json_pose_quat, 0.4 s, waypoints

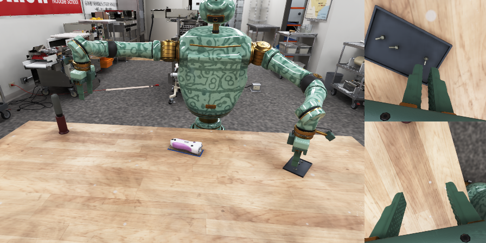R 410 -581 977, -10 -12 -99, -99 12 9, 56. L 597 312 800, 0 0 -100, 91 -42 0, 10. Base. Camera 1326 -76 1326, -89 -6 -45, -8 100 1
{"right": {"position": [0.410, -0.581, 0.977], "rotation": [0.080, 0.661, -0.746, 0.012], "gripper": 0.056}, "left": {"position": [0.597, 0.312, 0.800], "rotation": [0.001, 0.842, 0.539, 0.000], "gripper": 0.010}, "base": [0.000, 0.000, 0.000]}

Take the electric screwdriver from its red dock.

{"right": {"position": [0.401, -0.674, 0.991], "rotation": [0.046, 0.481, -0.875, 0.013]}}
